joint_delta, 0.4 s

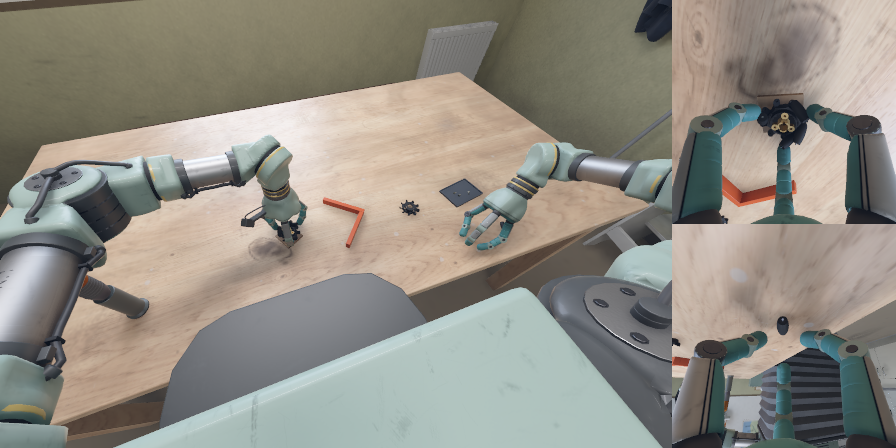R joints 67 86 -95 86 -82 95 -32, 286 -478 791, -21 58 -79, -95 7 31, 44, tips 0 -30 146, 26 15 146, -26 15 146. L joints 82 9 -99 88 -126 96 106, 480 -21 791, -1 1 -100, 57 82 0, 60, tips 0 37 147, 33 -19 146, -33 -19 147. Torso joints 310. Base. Camera 93 -27 1334, 54 -19 -82, -33 -94 0

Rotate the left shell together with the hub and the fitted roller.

R500500500500500500500501t500500500i500500500m500500500 L498500502500497503519485t500496499i495503498m505504498 B500500500
